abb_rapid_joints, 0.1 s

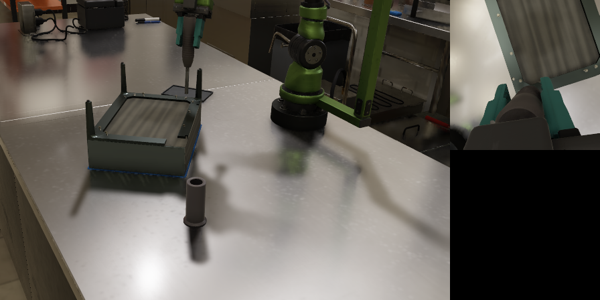R joints 14 -3 -16 113 6 76 -107, 338 -90 248, 31 31 -90, 70 -71 0, 37. Camera 977 1098 604, -49 -75 -44, -85 52 5
MoveAbsJ [13.5,-2.8,-16.2,113.3,5.7,76.4,-106.8], vmax, fine, tool0;
g_MoveTo 36.6;

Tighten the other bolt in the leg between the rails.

MoveAbsJ [13.6,-2.6,-16.3,113.8,6.1,75.8,-107.1], vmax, fine, tool0;
g_MoveTo 26.2;
